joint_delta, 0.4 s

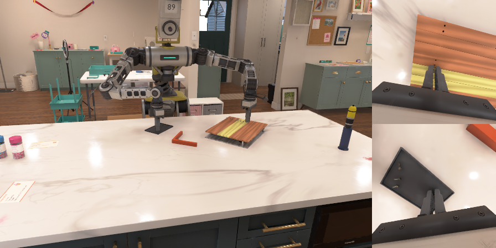R joints 49 34 -70 108 -123 95 -33, 379 -118 18, 0 0 -100, 99 15 0, 6. L joints 63 67 -75 89 -100 80 -114, 442 399 59, 0 -1 -100, 69 -72 0, 6. Torso joints 384. Base. Camera 1789 -300 559, -91 22 -34, 23 97 2

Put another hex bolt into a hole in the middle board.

R498488494495492499508514 L500500500500499499500494 B500500500
